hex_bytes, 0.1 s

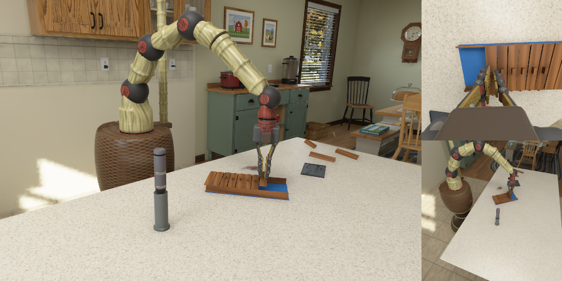R 204 405 1024, 0 100 0, -98 0 18, 7. Base. Camera 474, 0 27 96, 100 -2 0

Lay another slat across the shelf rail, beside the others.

7FE7FD81F800800800F74800800800
